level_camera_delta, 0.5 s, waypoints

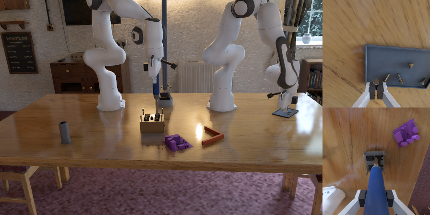R -40 312 1286, 0 100 1, -11 1 -99, 32. L 682 545 1420, 0 100 0, 66 0 75, 3. Camera 585, -1 34 94, 100 4 0

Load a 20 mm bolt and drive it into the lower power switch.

R500506500500500500468 L460484448511501511497
